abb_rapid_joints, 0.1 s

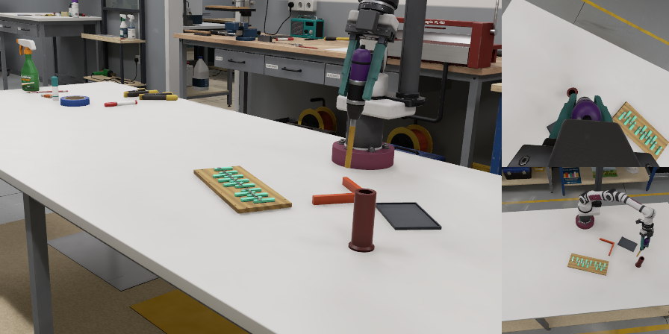R joints -40 48 40 -37 89 -5, 486 346 1047, 35 6 -93, 33 -94 7, 32. Camera 1346 1030 1213, -64 -71 -27, -75 66 2
MoveAbsJ [-39.6,47.5,39.8,-36.7,89.0,-5.3], vmax, fine, tool0;
g_MoveTo 32.5;

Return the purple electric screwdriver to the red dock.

MoveAbsJ [-40.3,53.5,29.2,-33.9,92.1,-11.2], vmax, fine, tool0;
g_MoveTo 26.4;
